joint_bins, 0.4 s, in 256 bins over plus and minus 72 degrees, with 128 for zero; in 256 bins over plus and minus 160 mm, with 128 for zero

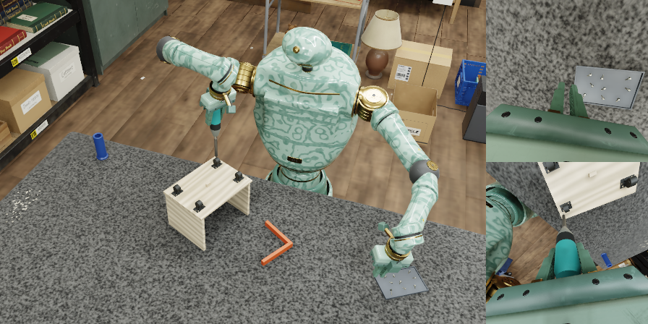R joints 148 46 -104 114 -108 142 -50, 385 -245 1111, -13 -22 -97, 86 -51 0, 37. L joints 79 47 -60 63 119 -114 73, 598 386 829, -4 -19 -98, -40 90 -16, 11. Torso joints 228. Base. Camera 1602 268 2087, -71 -24 -66, -33 94 2

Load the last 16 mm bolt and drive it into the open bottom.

128 128 128 128 128 128 128 0 125 124 128 116 106 137 103 26 128 128 128 128
